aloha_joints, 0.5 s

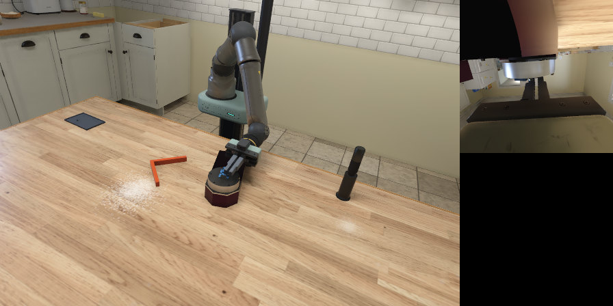R joints -38 54 6 93 -130 60 -30, 669 380 97, 98 1 -18, -1 100 -2, 6. Torso joints 431. Base. Camera 1330 682 617, -77 -36 -53, -46 88 8
[-0.670, 0.938, 0.109, 1.624, -2.262, 1.045, -0.528, 0.05, 0.431, 0.000, 0.000, 0.000]

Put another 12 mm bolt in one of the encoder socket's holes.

[-0.673, 0.943, 0.109, 1.617, -2.257, 1.047, -0.531, 0.00, 0.431, 0.000, 0.000, 0.000]
